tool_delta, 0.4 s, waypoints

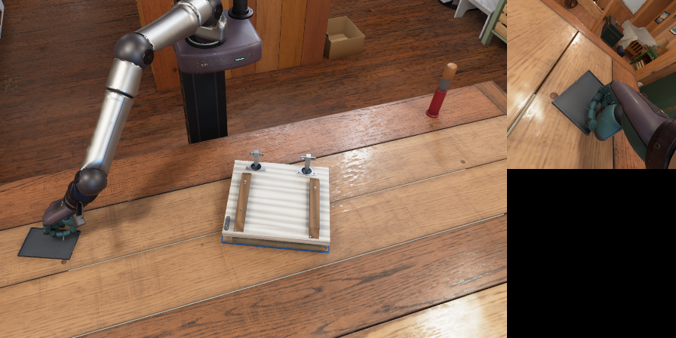R -532 1074 722, -5 100 -1, -99 -5 -15, 0, tips 18 41 106, 20 53 108, 6 45 63, -10 43 56, -22 42 51. Base. Camera 1087, 1 74 68, 100 -1 0

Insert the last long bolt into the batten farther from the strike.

R504481468496498496500t500502499i500497498m500499502r500500501l500499500
